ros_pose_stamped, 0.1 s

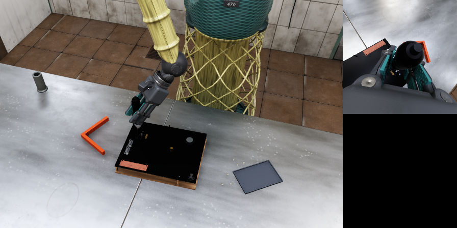R 654 -305 930, 36 -55 -76, -85 -53 -2, 29. Base. Camera 1410 -81 1762, -68 -9 -73, -13 99 0
pose: {position: {x: 0.6538, y: -0.3049, z: 0.9297}, orientation: {x: 0.819, y: -0.457, z: 0.308, w: 0.161}}
gripper: {position: 0.0290}
base: {forward: 0.0000, left: 0.0000, turn_left: 0.000}

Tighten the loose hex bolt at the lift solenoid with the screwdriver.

pose: {position: {x: 0.6570, y: -0.3049, z: 0.9314}, orientation: {x: 0.824, y: -0.455, z: 0.295, w: 0.165}}
gripper: {position: 0.0000}
